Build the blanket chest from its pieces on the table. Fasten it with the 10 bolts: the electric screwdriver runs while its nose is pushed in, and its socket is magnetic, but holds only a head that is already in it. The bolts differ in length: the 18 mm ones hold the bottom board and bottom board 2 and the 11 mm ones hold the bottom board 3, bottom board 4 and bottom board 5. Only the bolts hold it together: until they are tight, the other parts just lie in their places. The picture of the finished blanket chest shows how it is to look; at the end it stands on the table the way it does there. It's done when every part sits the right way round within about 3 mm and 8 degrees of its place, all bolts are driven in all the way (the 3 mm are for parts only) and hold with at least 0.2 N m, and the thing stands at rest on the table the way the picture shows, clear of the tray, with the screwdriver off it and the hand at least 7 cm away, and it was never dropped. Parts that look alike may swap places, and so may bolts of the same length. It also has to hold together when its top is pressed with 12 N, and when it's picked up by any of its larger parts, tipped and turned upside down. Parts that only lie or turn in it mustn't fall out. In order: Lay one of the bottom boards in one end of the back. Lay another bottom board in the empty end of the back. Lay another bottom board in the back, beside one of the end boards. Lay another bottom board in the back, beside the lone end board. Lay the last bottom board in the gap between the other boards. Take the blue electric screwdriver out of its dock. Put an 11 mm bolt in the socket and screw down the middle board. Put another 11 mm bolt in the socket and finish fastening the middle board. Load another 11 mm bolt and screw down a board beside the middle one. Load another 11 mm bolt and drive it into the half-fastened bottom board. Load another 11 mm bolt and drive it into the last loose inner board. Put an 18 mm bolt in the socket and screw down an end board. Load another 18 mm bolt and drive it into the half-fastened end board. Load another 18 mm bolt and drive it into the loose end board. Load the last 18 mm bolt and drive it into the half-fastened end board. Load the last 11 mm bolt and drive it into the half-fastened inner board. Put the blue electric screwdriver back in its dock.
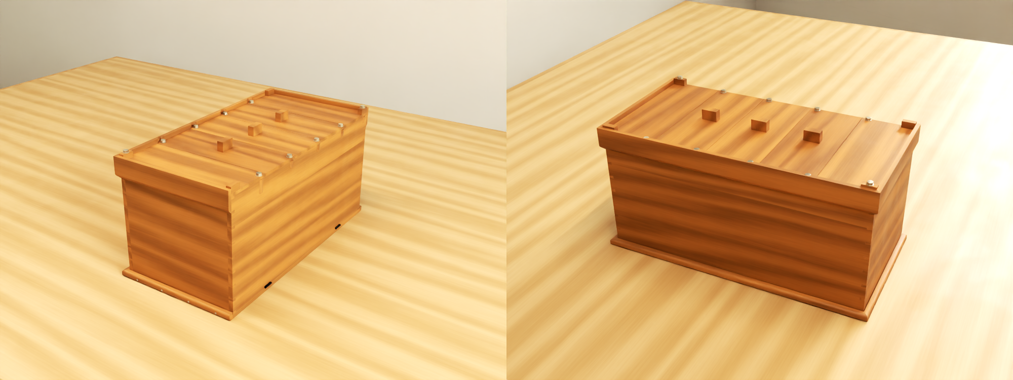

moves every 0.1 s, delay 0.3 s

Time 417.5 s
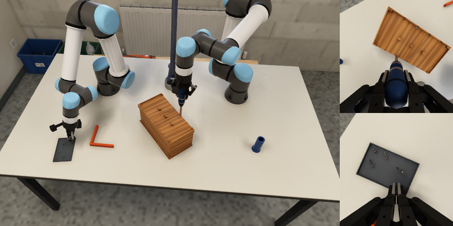C552 R365791432474595485453501588002 L515726453499600499411499545034

R532490505505501491500
R536489506505501491500
R537487505505501490500 L500504500
R537486506505501489500
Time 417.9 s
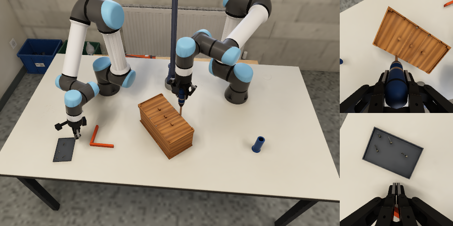C552 R377787434484598490454501589002 L515726453499600499411500545034

R537486507505501489500 L500505501
R538487507505501489500 L501505501
R538488507505501489500
R538488506505501489500
